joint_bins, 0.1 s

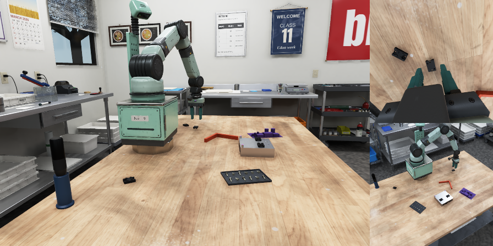R joints -80 53 -10 103 18 26 -26, 142 428 69, 0 -1 -100, 99 -10 0, 43. Camera 391 -1065 372, -21 95 -22, 98 21 -2

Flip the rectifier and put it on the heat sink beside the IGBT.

128 129 128 127 128 127 129 116
